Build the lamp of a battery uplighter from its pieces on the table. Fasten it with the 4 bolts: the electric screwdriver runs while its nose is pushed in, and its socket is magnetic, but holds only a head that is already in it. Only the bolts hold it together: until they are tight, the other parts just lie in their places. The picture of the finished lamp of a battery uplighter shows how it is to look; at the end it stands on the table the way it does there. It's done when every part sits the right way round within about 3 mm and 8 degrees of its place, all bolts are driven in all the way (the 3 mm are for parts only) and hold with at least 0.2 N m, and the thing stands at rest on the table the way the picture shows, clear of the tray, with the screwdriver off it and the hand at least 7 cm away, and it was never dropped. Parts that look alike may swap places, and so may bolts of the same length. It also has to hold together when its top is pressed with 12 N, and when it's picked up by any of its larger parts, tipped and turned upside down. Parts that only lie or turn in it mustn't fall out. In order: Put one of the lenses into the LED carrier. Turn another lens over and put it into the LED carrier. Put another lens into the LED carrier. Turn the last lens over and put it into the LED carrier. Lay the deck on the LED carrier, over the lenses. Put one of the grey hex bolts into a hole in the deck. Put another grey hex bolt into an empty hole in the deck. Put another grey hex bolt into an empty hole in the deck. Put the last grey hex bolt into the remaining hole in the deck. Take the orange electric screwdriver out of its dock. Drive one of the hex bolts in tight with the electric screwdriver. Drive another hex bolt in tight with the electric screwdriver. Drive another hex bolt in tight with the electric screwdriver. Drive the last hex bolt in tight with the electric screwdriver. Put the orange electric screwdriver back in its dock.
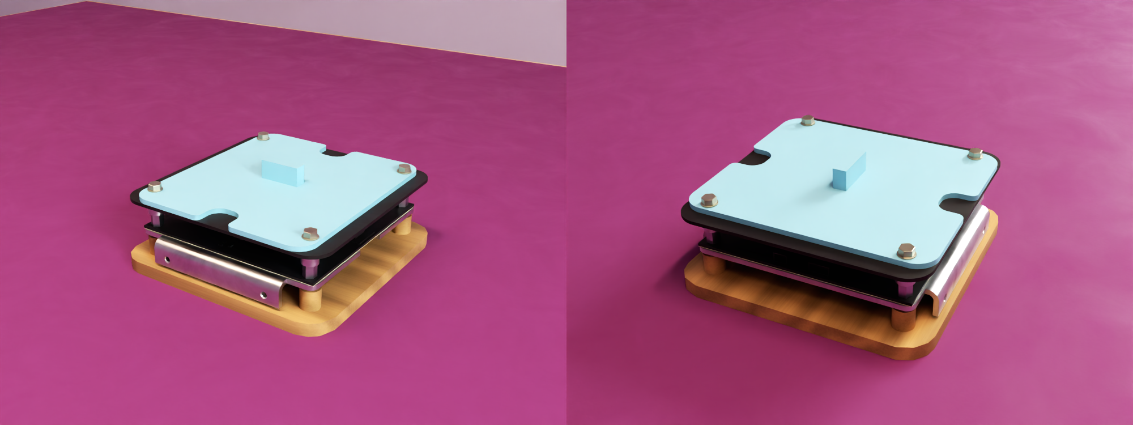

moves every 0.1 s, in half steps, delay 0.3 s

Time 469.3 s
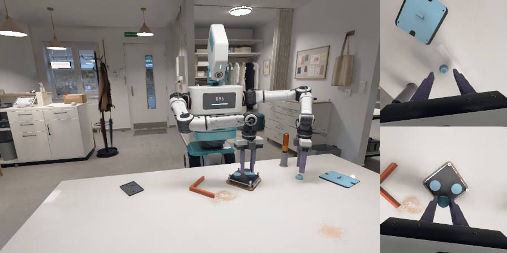C514 R571618478500600501599500511037e496555486 L645621494500600500468500405062e673527558

hold
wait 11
R500502500
R500510500
R501520502
R501524502
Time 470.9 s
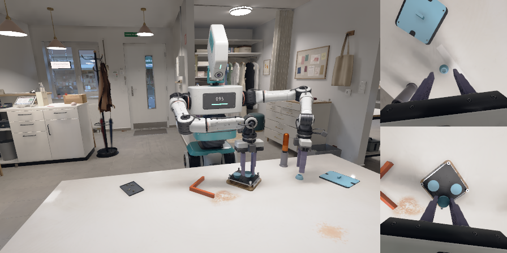C514 R571619478501600501599499511037e496555486 L645621494500600500468500405062e673527558

R499520503
R498514501
R499510498
R499508498
R500506500
